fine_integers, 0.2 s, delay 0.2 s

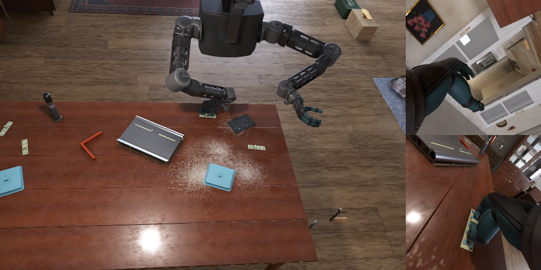R 271 -105 -1, -1 -5 -100, -15 -99 5, 7, tips 17 31 106, 18 63 107, 6 43 74, -10 40 66. L 577 390 352, 42 91 0, -91 42 0, 75, tips 15 -2 125, 21 -92 126, 4 -92 125, -12 -92 122. Base. Camera 1467 -306 1419, -59 10 -80, 6 100 8
27129,-10482,-117,30809,-2283,-47,680,1750,3120,10591,1794,6291,10744,625,4309,7404,-997,4008,6604,57719,38957,35187,-8855,13872,8835,7469,1461,-210,12467,2131,-9180,12582,407,-9178,12521,-1237,-9192,12152,0,0,0

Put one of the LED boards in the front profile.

27088,-10495,-145,30815,-2283,-49,0,1749,3520,10590,1806,5618,10746,621,4310,7415,-997,4018,6648,57704,38959,35176,-8855,13872,8838,7492,1463,-193,12464,2128,-9201,12580,411,-9166,12532,-1233,-9212,12151,-1,0,0
